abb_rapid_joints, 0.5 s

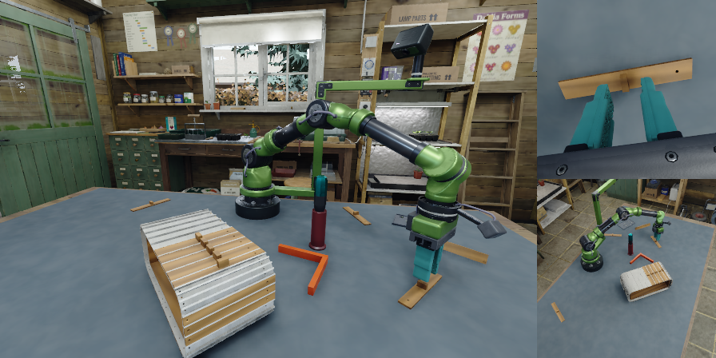R joints -54 58 -9 55 -15 80 156, 366 441 50, 0 0 -100, 74 -67 0, 30. Camera 864 198 366, -95 -17 -26, -18 98 0
MoveAbsJ [-54.4,57.6,-8.7,55.0,-15.2,80.5,156.2], vmax, fine, tool0;
g_MoveTo 30.4;

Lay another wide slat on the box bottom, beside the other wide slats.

MoveAbsJ [-54.5,58.7,-8.5,55.9,-14.3,78.0,157.2], vmax, fine, tool0;
